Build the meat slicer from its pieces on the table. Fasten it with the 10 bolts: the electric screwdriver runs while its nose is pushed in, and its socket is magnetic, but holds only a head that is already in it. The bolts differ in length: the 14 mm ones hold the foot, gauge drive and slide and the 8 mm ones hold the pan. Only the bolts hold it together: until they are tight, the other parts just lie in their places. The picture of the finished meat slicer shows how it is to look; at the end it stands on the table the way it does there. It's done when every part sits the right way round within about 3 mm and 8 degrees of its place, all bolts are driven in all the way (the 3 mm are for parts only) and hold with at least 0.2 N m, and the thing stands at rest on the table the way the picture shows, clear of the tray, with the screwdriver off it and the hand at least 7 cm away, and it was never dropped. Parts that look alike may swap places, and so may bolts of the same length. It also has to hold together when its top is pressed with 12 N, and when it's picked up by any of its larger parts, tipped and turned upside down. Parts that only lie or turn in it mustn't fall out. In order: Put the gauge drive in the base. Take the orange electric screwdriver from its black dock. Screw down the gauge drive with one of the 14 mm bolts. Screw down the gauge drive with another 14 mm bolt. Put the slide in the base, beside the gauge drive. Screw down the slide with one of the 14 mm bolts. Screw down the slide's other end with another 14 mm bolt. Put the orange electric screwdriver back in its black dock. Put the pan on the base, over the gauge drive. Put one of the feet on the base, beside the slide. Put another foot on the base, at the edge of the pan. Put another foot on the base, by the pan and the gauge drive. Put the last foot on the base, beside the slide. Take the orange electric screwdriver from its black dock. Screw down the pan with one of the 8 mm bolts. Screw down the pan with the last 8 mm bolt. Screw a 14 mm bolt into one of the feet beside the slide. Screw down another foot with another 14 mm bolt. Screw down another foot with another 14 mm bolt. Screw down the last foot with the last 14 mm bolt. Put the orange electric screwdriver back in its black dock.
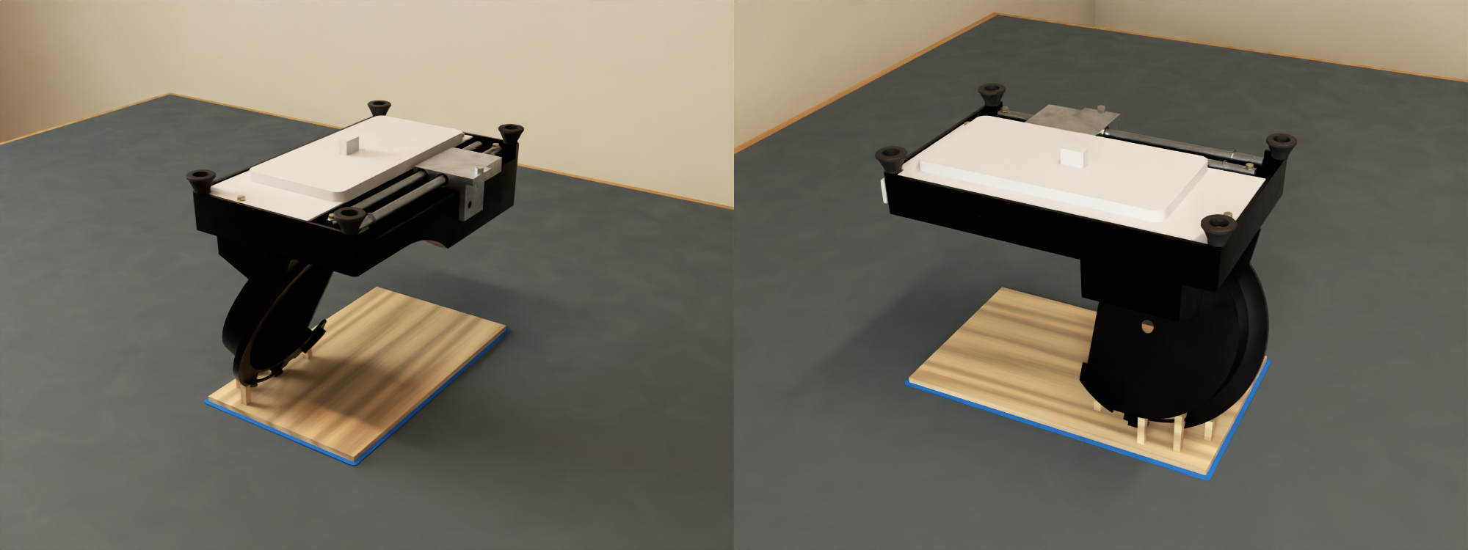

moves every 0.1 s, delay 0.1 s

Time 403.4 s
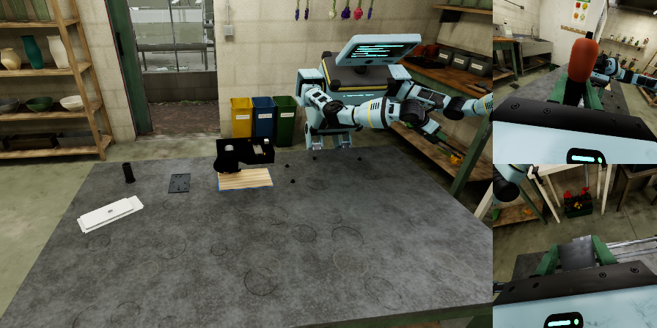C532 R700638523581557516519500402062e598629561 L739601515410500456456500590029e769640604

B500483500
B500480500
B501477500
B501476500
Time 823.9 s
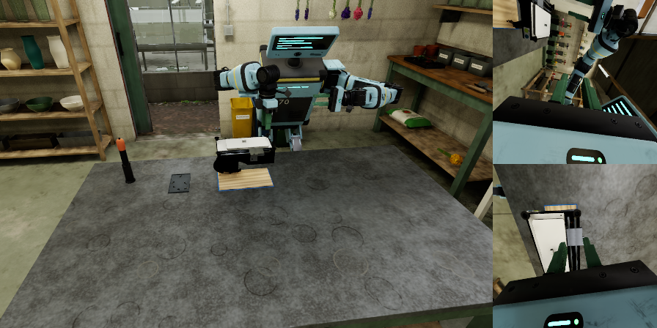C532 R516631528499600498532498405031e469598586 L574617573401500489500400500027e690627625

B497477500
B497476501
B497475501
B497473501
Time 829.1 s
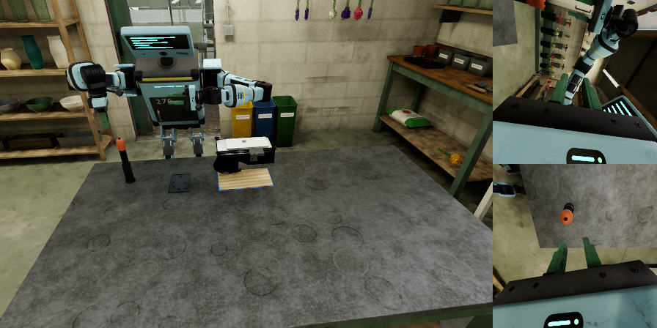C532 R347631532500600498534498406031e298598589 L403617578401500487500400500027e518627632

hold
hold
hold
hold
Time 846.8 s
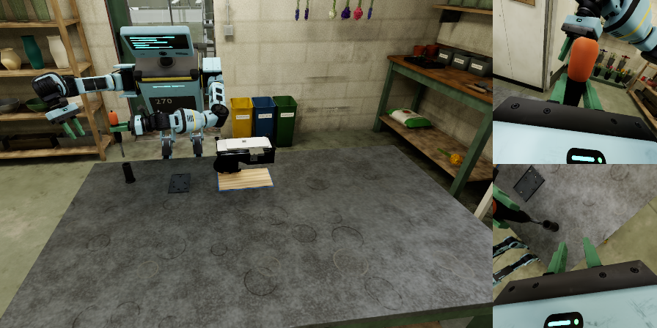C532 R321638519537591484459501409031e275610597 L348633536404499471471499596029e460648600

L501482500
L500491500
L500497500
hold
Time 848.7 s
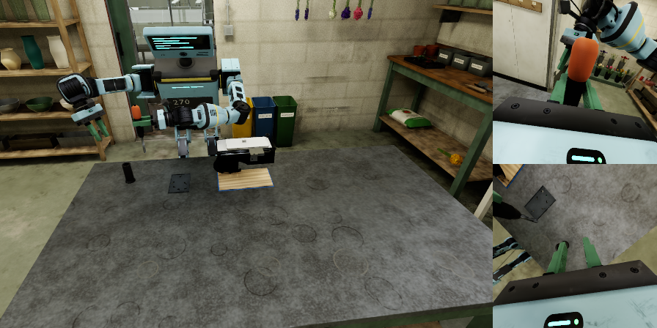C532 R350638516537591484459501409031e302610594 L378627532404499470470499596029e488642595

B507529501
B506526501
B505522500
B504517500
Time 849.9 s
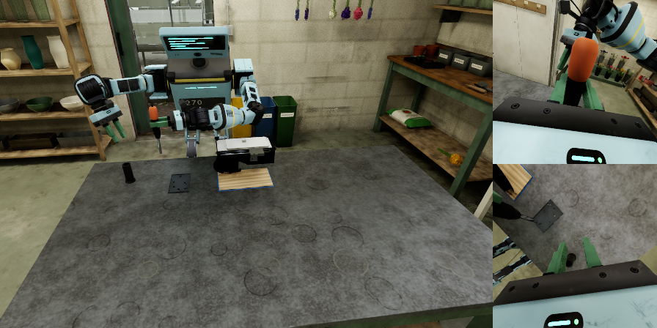C532 R367638514537591484459501409031e321610591 L394627530405499470470499596029e506642593

hold
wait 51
R501501500 L502499501
R504505501501500501500 L506497502
R509511502501500503494 L511494503500501500500
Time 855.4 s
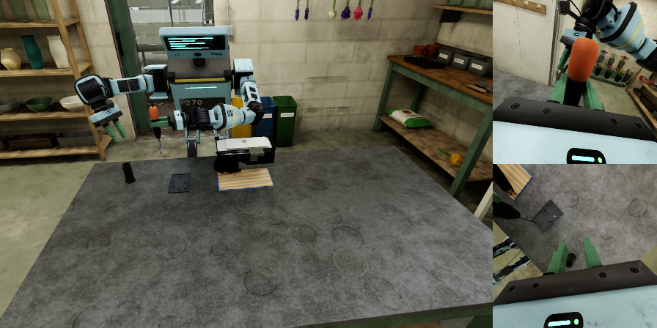C532 R368638513537591484459501409031e321610591 L395627530405499470470499595029e507642593

R514519502502500505500 L519491503500502500500
R519526503503500506494 L526488504500502500500
R524532503503500507500 L531486506499503500500
R526534503503501508494 L534484506499504500500
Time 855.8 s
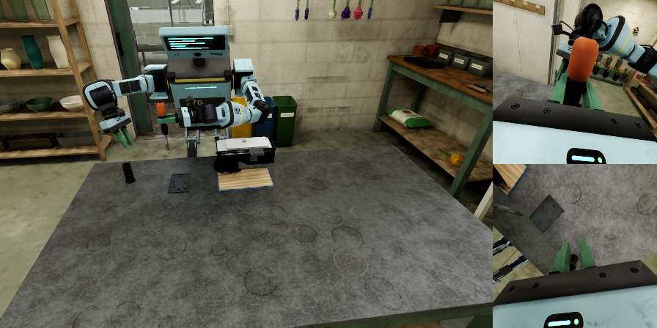C532 R376650515529595488459501409019e325613588 L406622532404499474474500596029e516641595

R528535504504500509500 L536483506500503500500
R527534503504500509496 L534484505500503500500
R527535503503500508500 L530486504500503500500
R527536504503500508500 L523490503500502500500
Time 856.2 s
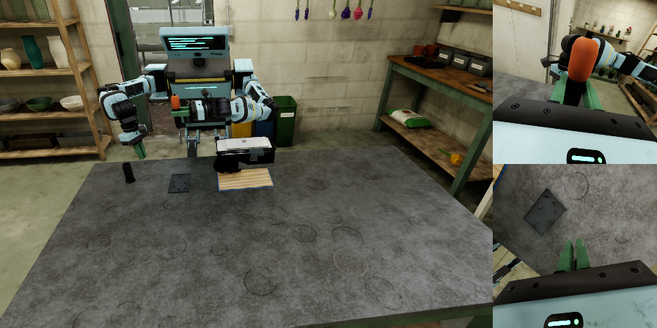C532 R387663516517598493458501409008e333616584 L420616534403500477477500597029e524640597

R526534504503501508500 L514493502
R526533505503501508500 L507496501499501500500
R526533505503500508500 L503497500
R526534504504500509500
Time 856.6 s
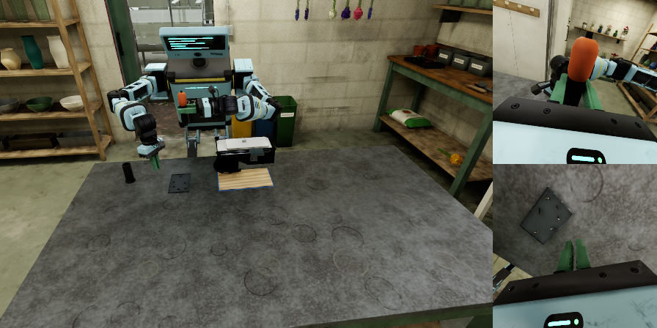C532 R398679518505600498458501409008e345621579 L425613534402500479479501598029e528639599

R527535504504500509500
R527533504503500508500
R522528504502500507500
R517522503501500505500
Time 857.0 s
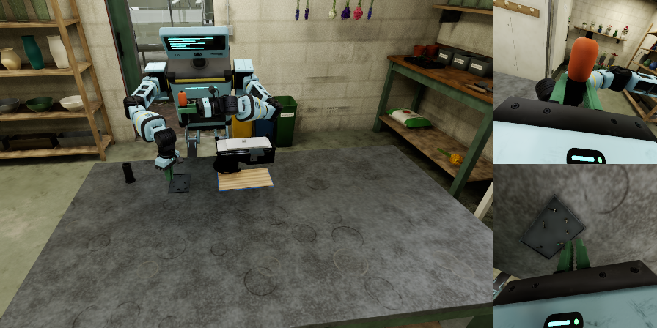C532 R410693519492600504457500410008e363627576 L425613534402500479479501598029e528639599

R511515502501500503500
R506508501501500502500
hold
R501500500
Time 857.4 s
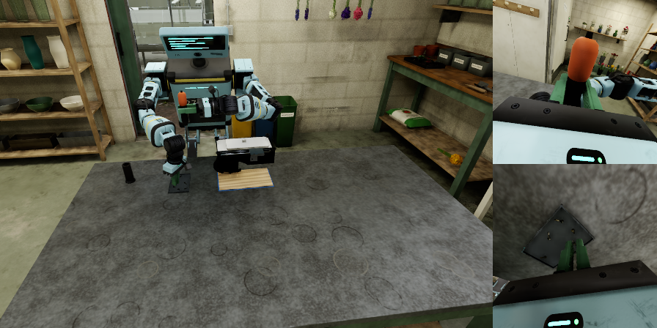C532 R414699520487599506457500410008e374631576 L425613534402500479479501598029e528639599

hold
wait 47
R499502500
R499507500500499500500
R499511499
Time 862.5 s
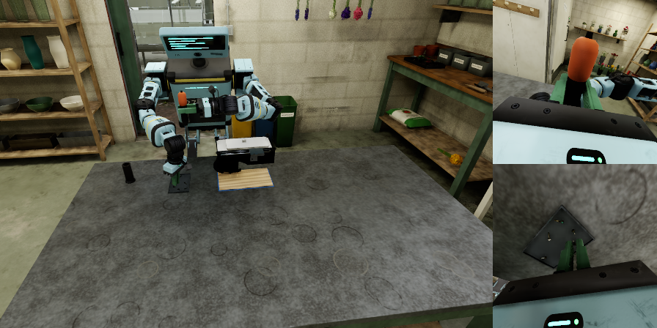C532 R414699520488599506457500409008e374632576 L425613534402500479479501598029e528639599

R500511499499499500500
R500510500
R500508501
R500506500
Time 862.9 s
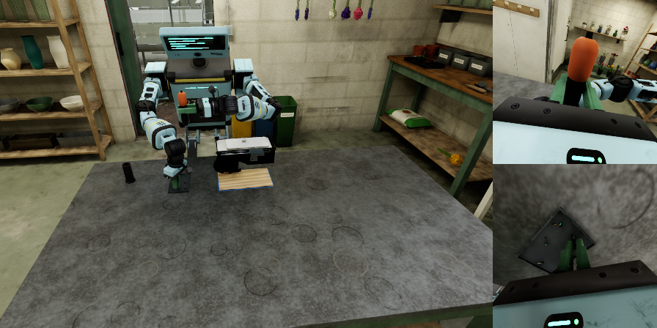C532 R414704519487599505459499409008e375634577 L425613534402500479479501598029e528639599

hold
hold
R500499500500500500503
R500500500500500500503
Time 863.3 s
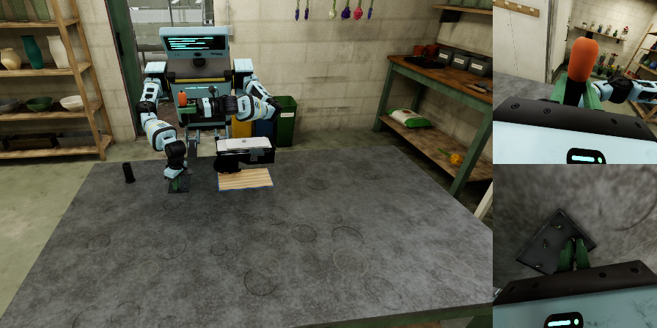C532 R414706519487599505459499409008e375635577 L425613534402500479479501598029e528639599

R500500500500500500497
hold
hold
hold
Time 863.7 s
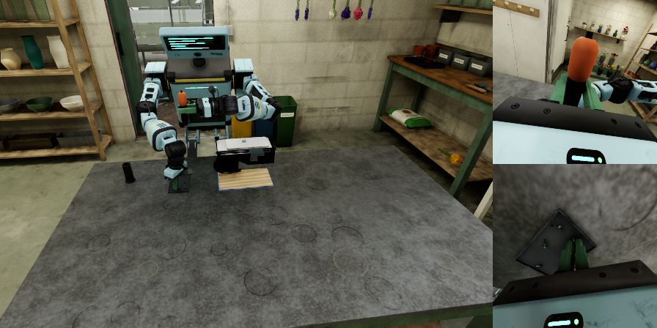C532 R414706519487599505459500409005e376635577 L425613534402500479479501598029e528639599

hold
R501500500500500499500
R501500499499500498500
R501502499498500496500
R501502500497500493500
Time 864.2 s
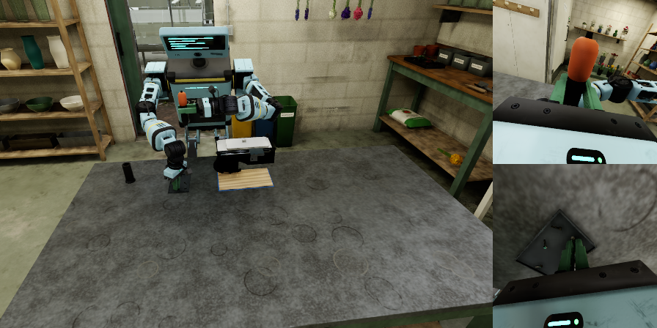C532 R414706519490599504459499409005e375635577 L425613534402500479479501598029e528639599

R500502500497500493500
R500501500497500494500
R501501500498500495500
hold
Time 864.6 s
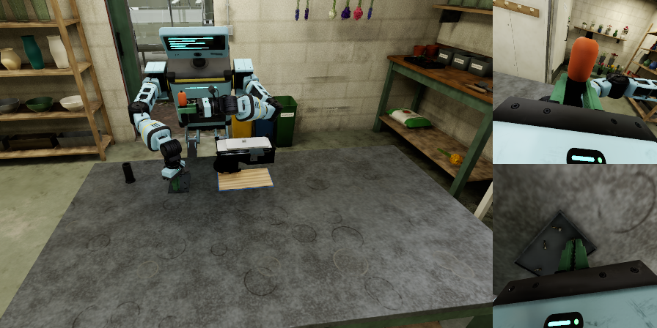C532 R414707519499600499459499409005e367635577 L425613534402500479479501598029e528639599

R500500501
hold
hold
R500500500500500500495
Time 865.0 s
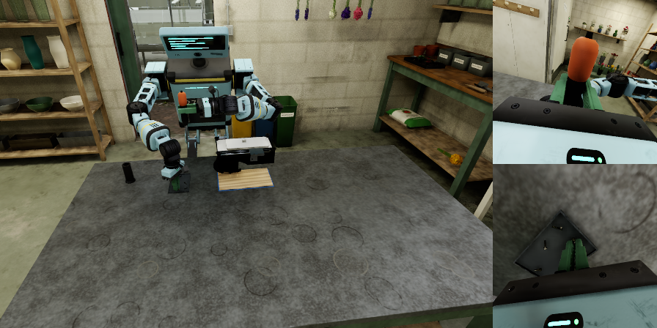C532 R415707519500600499459499409005e365636577 L425613534402500479479501598029e528639599

hold
R500500500
hold
hold
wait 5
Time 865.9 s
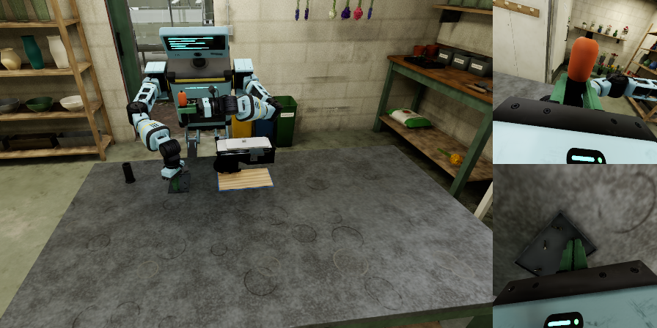C532 R415707519500600499459500409002e365636577 L425613534402500479479501598029e528639599

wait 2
R500499500
R500496500
R500491501500499499500
R502486501500499496500
R505481503499498490500e480490500
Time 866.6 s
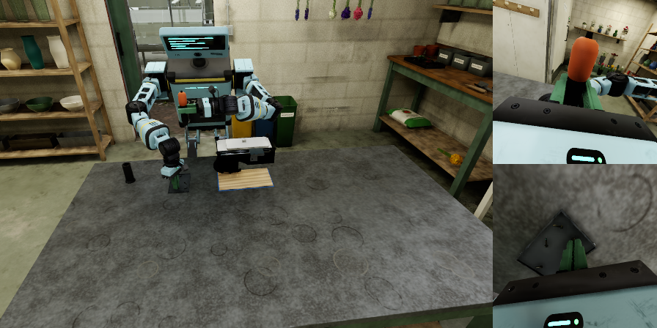C532 R415704519502600499460500409002e364635577 L425613534402500479479501598029e528639599

R507476506498496484500
R509473509498494478500
R512471512497493473500
R513470513496492470500
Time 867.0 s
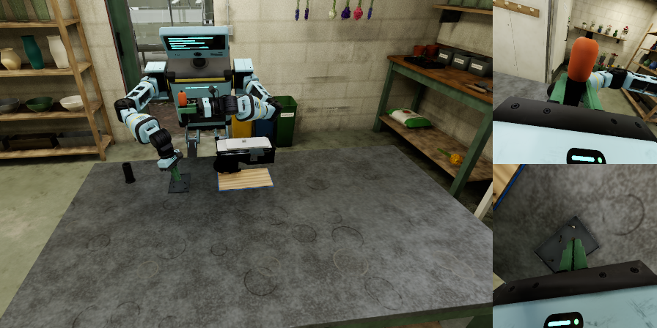C532 R418693522529596497467507406002e351632578 L425613534402500479479501598029e528639599

R513468513495492470500
R513467514495492469500
R513467515494493469500
R513467514493494470500
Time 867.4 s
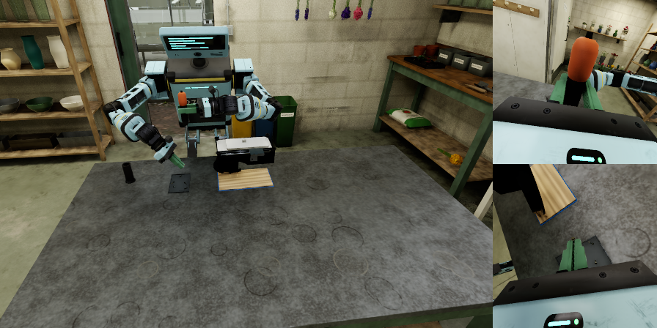C532 R424679528568573495483510402002e334638585 L425613534402500479479501598029e528639599

R512467514492495470500
R510468512492496473500
R507470509494497478500
R506474506496498484500
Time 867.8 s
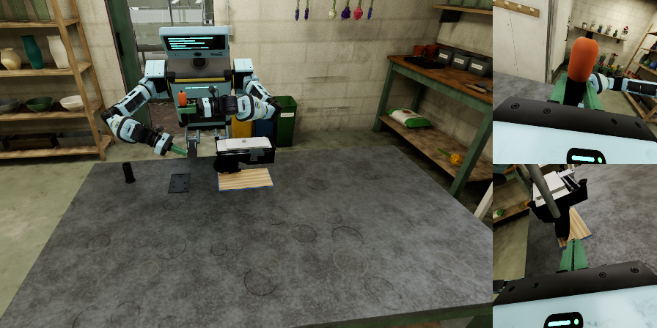C532 R429663534593535494493502400002e326651594 L425613534402500479479501598029e528639599

R504481503498499490500
R503487502499499495500
R501492501
R500496501
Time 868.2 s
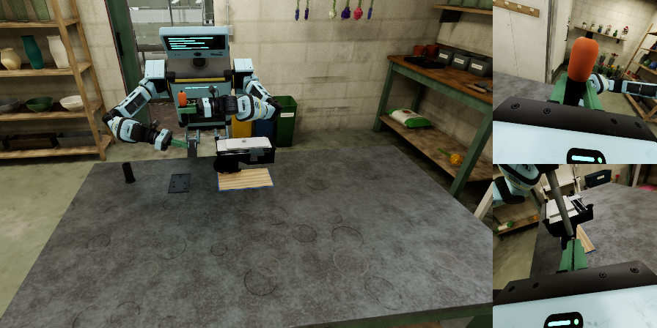C532 R430657535596526495494500400002e326653595 L425613534402500479479501598029e528639599

hold
hold
R500500500
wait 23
R501498501500500501500
R501496501
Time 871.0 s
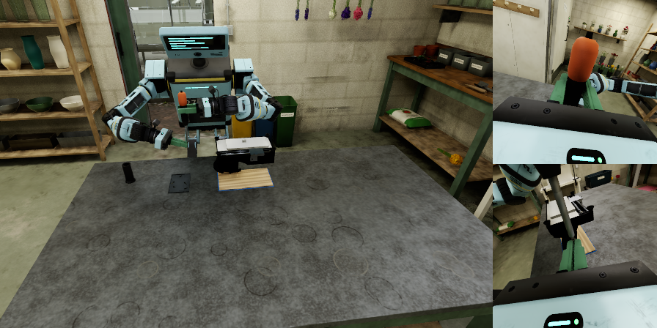C532 R430656535596526495494500400002e326653595 L425613534402500479479501598029e528639599

R501496500
R500497500
hold
R500499500
